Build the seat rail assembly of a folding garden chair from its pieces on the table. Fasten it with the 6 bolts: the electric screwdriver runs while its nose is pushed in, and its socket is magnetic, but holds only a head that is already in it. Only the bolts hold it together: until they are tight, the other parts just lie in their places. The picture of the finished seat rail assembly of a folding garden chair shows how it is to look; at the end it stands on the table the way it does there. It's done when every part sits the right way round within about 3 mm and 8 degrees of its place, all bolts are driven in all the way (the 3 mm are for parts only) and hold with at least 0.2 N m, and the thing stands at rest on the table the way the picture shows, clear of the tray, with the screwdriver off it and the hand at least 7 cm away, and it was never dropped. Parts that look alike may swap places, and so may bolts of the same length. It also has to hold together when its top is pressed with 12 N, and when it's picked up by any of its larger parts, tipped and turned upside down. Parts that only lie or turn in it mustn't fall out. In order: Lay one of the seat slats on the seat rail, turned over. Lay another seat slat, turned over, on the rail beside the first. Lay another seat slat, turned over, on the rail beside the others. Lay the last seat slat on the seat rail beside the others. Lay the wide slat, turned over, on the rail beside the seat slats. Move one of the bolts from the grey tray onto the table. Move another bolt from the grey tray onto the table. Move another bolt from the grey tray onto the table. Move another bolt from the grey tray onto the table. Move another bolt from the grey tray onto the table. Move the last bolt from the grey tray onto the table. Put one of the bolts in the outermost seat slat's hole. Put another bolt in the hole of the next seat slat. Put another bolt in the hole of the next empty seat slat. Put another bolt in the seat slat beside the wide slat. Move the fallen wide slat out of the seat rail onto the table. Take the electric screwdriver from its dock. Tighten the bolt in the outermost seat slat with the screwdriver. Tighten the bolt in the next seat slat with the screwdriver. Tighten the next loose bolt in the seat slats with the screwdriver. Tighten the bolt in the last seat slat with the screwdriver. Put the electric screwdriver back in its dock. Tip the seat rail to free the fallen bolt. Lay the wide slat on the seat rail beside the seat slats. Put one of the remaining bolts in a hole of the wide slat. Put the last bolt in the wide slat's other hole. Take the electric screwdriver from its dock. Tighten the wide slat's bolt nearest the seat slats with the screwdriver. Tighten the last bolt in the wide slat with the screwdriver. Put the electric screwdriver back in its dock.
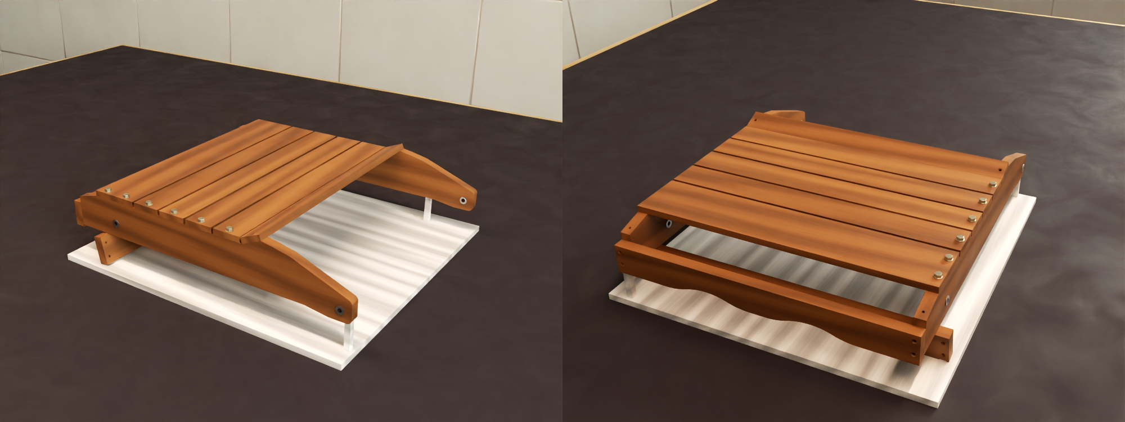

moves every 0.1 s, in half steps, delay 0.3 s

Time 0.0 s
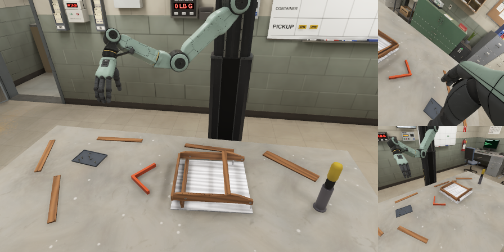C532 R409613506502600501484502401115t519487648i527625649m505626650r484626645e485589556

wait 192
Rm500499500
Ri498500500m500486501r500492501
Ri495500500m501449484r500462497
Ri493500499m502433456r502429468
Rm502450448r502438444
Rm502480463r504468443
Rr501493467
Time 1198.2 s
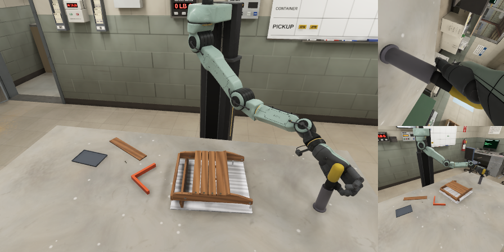C532 R621655391455534417589510456000t578615595i531597626m506601633r483595627e568628519

R536494583t498502500
R537490591498500499500
R530488591
R522488582496502499500
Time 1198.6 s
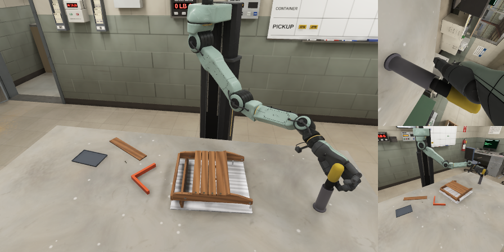C532 R624656399455534417589511456000t581613596i531597626m506601633r483595627e568635525

R514488565496502499500
R509492543498502499500
R506496525
R503498510
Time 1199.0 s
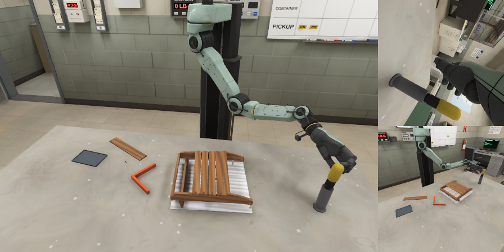C532 R630654416456534416590510457000t579614596i531597626m506601633r483595627e568645537

hold
hold
hold
hold
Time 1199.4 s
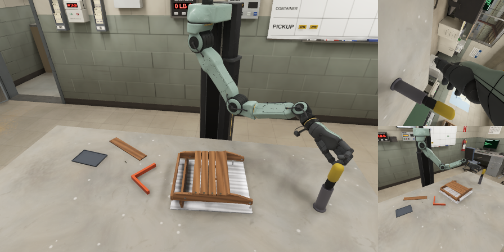C532 R632652425456533416590508456000t579614596i531597626m506601633r483595627e568647541

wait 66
Rt501499500i500500501
Rt511484510i499504510m500502503r500500501
Rt512449533i498514521m500505507r500504506
Rt486415548i497523520m499516513r500516515
Rt438397541i498519511m499517512r501524516
Rt438426520i498507503m499516508r501521510
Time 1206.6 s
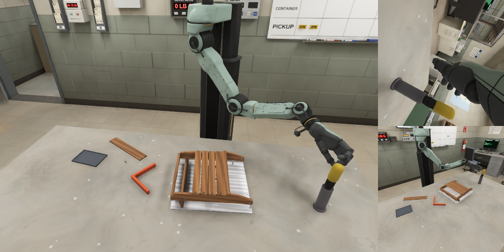C532 R632652425456533416589508456000t586605602i530601633m506603635r483595627e568647541

Rt455464503i499501501
Rt483483496i500502499r500505501
Rt491492497i500503499r500504500
hold
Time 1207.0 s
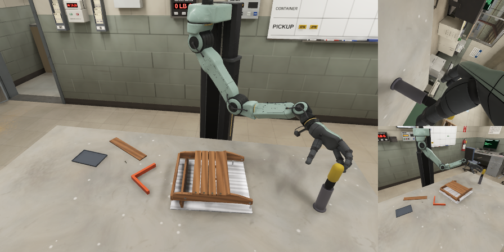C532 R632652425456533416589508456106t533498651i527623650m505624649r484621645e568647541

R500496500
R500488500t499499500e499490502
R500476500e499476502
R499468502e499466502
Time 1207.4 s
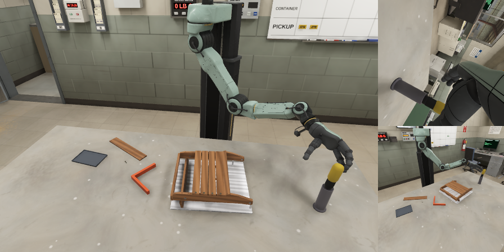C532 R632652425456533416589508456115t520488647i527626649m505625649r484626645e568647541

R499462502e499460502
R500452500e499452502
R500444500e500446500
R500440500e499438502
